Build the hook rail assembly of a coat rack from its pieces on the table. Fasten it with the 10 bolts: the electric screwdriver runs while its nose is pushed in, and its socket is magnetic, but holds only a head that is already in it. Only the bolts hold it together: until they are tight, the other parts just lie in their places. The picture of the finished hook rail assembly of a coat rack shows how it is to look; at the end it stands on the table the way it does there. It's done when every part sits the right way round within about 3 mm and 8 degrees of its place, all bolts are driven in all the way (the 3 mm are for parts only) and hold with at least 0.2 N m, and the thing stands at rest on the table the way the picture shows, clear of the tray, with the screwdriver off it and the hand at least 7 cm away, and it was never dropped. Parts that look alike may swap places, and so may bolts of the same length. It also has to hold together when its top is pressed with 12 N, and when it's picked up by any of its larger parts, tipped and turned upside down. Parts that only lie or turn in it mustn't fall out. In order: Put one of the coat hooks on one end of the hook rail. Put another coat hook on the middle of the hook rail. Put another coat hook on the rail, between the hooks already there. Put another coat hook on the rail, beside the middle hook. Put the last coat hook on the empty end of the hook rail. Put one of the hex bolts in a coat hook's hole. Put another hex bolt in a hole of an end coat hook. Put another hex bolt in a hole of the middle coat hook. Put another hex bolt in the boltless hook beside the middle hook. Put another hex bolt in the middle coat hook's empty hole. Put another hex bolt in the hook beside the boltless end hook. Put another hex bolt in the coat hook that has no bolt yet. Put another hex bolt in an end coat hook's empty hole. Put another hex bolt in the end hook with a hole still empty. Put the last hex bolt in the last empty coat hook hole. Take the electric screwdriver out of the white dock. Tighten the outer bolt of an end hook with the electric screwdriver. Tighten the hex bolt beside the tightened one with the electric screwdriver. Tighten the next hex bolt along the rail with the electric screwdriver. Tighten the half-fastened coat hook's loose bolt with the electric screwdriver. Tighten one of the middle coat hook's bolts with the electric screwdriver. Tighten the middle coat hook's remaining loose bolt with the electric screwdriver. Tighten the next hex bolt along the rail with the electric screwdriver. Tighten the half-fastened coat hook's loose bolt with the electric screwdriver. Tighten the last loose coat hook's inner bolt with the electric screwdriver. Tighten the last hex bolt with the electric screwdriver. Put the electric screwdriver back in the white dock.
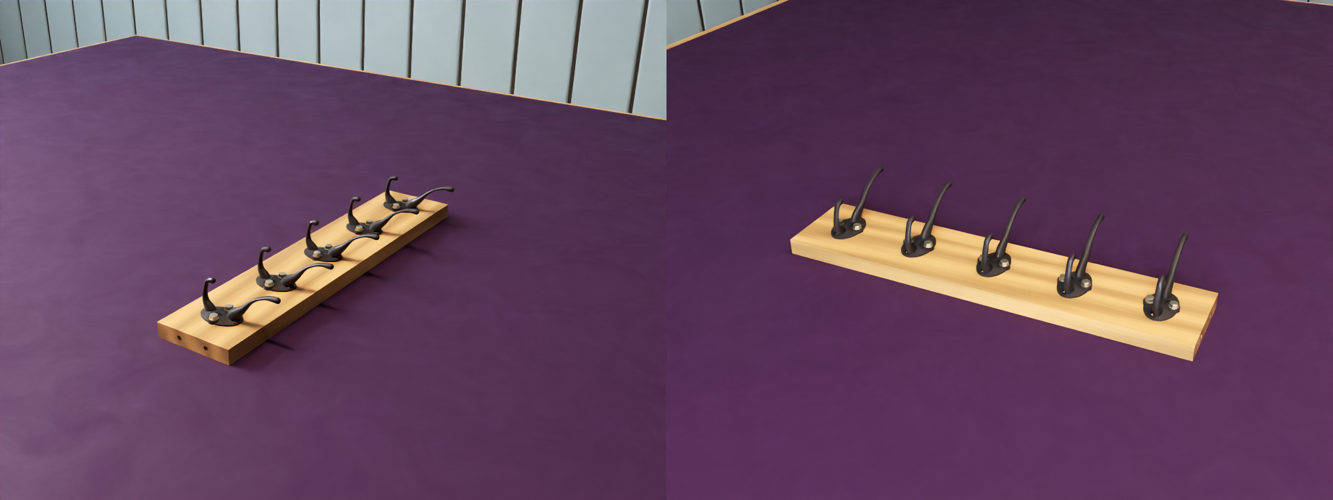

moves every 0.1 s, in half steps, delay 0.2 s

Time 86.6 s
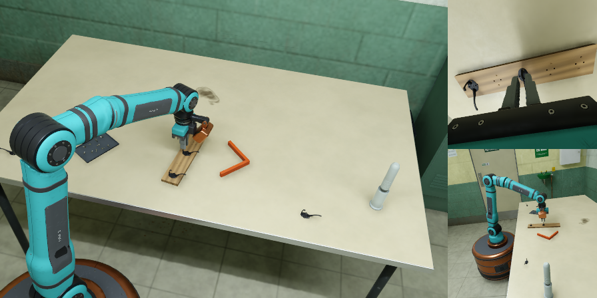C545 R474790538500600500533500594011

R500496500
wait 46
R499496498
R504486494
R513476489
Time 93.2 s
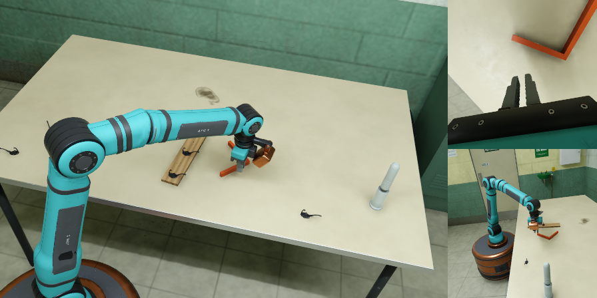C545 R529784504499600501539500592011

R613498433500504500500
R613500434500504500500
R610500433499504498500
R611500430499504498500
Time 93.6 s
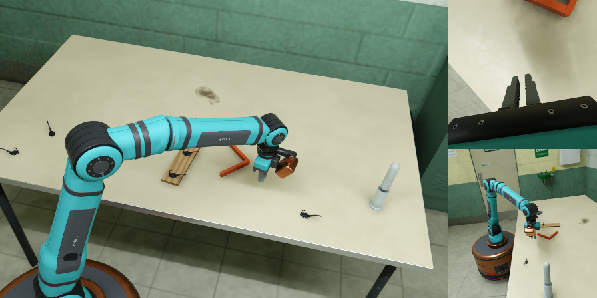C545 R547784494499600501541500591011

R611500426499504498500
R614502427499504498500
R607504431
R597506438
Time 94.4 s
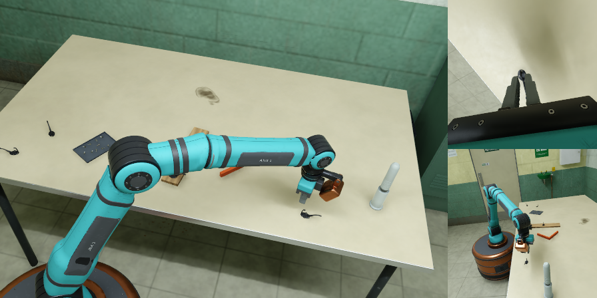C545 R581786473499600500544500590011

hold
hold
hold
hold
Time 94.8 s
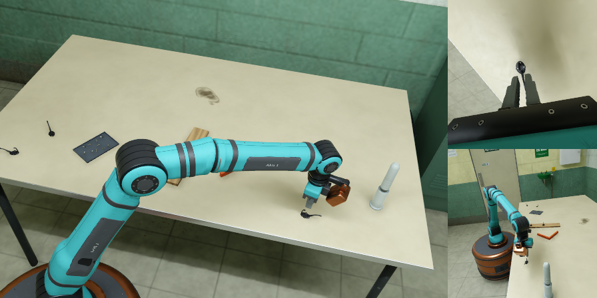C545 R585788471500600500544500590011

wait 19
R496500500
R494504501
R489510501500498500500
R487516502500496500500
R487522500
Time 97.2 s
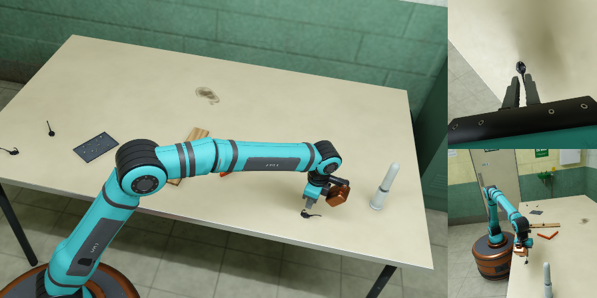C545 R585788471500600500544500590011

R487528502501496502500
R491530500
R494532501
R496526500
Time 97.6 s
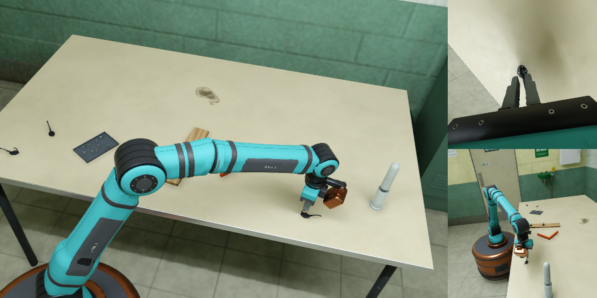C545 R583792471500600500542500591011

R496520500
R497512499
R497506499
hold
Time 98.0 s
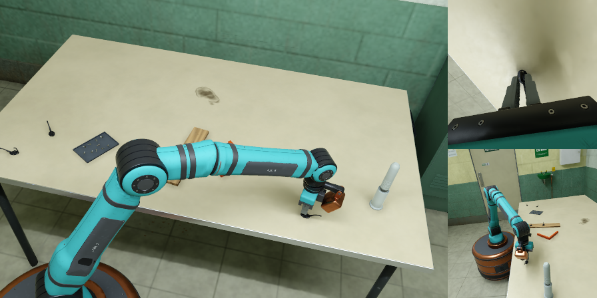C545 R583797471499600500542500591011

hold
R497498499499500498497
hold
hold
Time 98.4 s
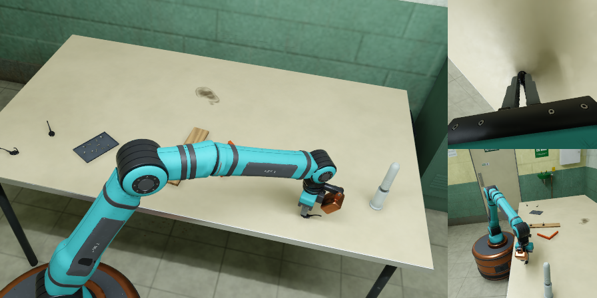C545 R583798471499600500542500591011

R498496501500500500497
hold
hold
hold
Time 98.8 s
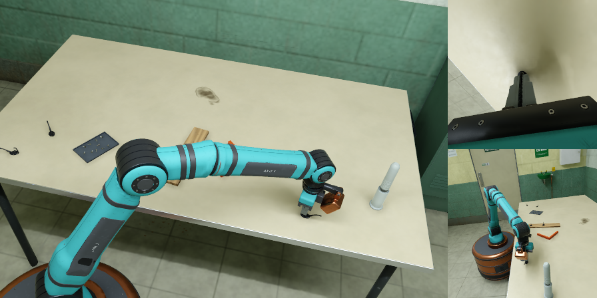C545 R582798471499600500542500591003

hold
R497496499502500499507
hold
hold
hold
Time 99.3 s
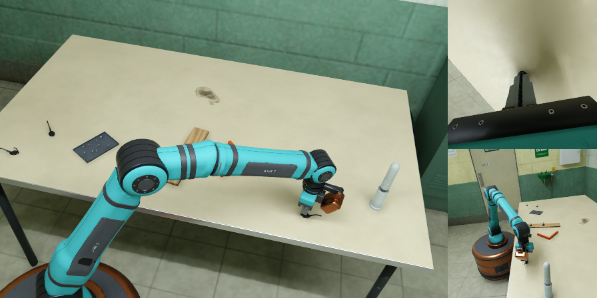C545 R583798471499600500542500591003

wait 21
R498490501
R498476501
R495454503
R486434504
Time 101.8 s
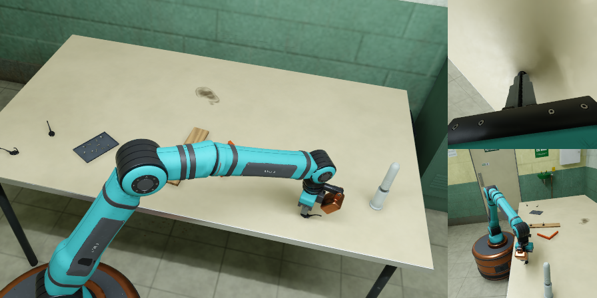C545 R583798471499600501542499591003

R464430512500498500500
R431442528
R400458542
R383472552500498500500
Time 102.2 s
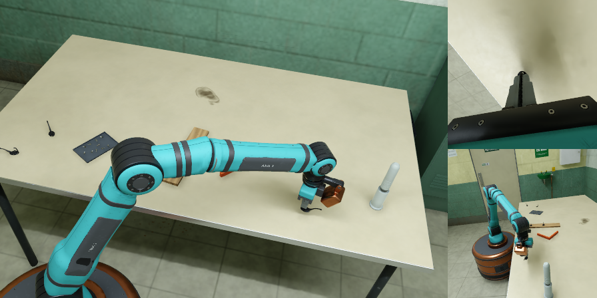C545 R580789472499600501541499591003

R376480557500498500500
R371488559500496500500
R369492559
R370496556
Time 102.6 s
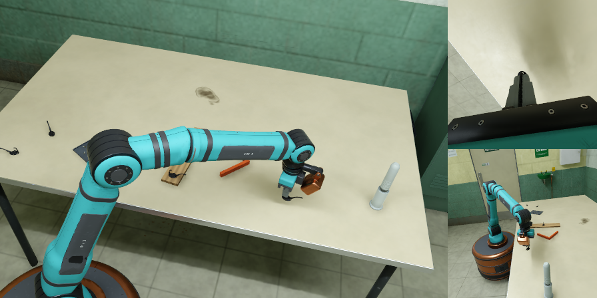C545 R562785480500600501540500592003

R372496556501498502500
R372496556501496502500
R374494557
R372494557
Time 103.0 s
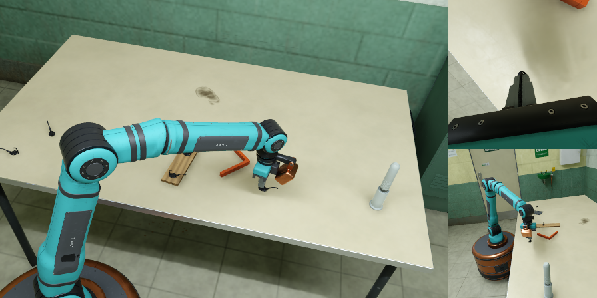C545 R542784489500600501539500592003

R373494558502498499500
R370496558502496499500
R370498558
R372500557
